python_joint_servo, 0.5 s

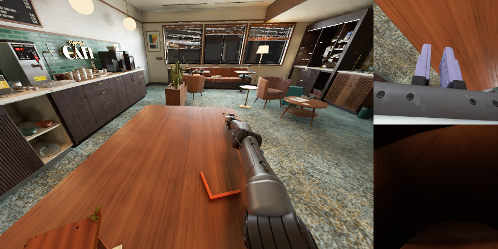R joints -33 91 -41 21 1 -7 -18, 96 -1094 51, 8 -98 -21, 100 8 0, 34. L joints 108 34 -108 63 107 -90 86, 659 301 112, 0 0 -100, -87 50 0, 17. Torso joints 87. Base. Head -74 29. Camera 185 -87 503, 24 -84 -48, -96 -27 0
right.servo_j([-0.567, 1.595, -0.711, 0.364, 0.022, -0.123, -0.322])
right.gripper.move(0.034)
left.servo_j([1.884, 0.590, -1.889, 1.091, 1.865, -1.568, 1.509])
left.gripper.move(0.017)
torso.move(0.087)
base.move(0.000, 0.000, 0.000)
head.move(-1.295, 0.502)

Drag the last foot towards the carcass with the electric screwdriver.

right.servo_j([-0.395, 1.520, -0.423, 0.313, 0.237, -0.134, -0.998])
right.gripper.move(0.000)
left.servo_j([1.881, 0.590, -1.889, 1.095, 1.864, -1.563, 1.511])
torso.move(0.089)
